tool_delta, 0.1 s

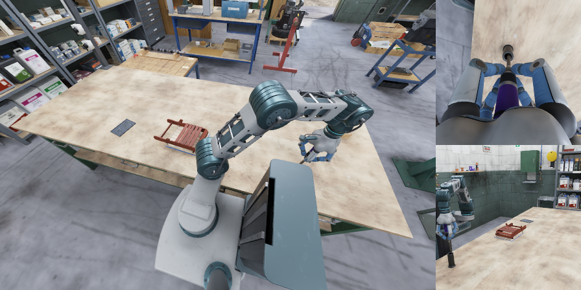R 415 563 347, 0 100 0, 67 0 74, 23, tips 0 -21 156, 21 0 156, 0 20 156, -21 0 155. Base. Head -75 54. Camera 778, 0 81 59, 100 0 0

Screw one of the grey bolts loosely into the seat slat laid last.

R500499490500500500486t500528483i462499474m500461470r538499474 B500500500
